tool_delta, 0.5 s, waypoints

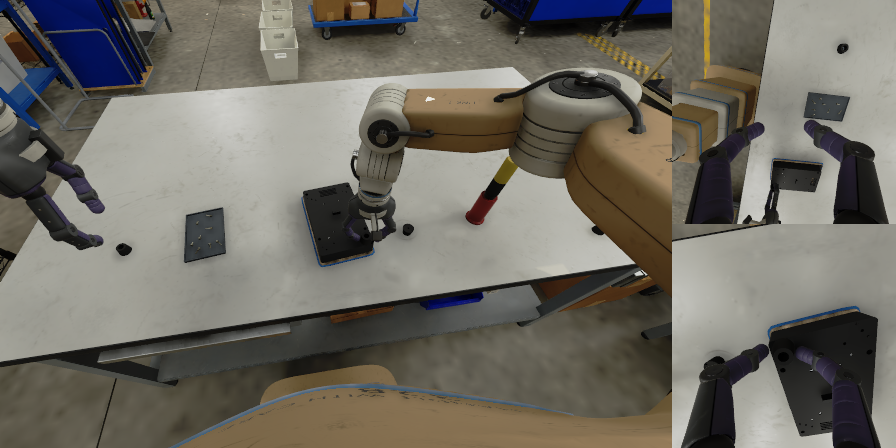R 70 528 346, 0 100 2, -100 0 2, 30, tips 0 -26 146, 0 21 145. L -338 306 226, 0 100 0, -42 0 91, 46, tips 0 32 146, 0 -31 146. Base. Head -8 54. Camera 585, 0 81 59, 100 0 0

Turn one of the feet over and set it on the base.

R500500498500500499523t500495500i500518501 L500501500500500500501i500500500 B500500499
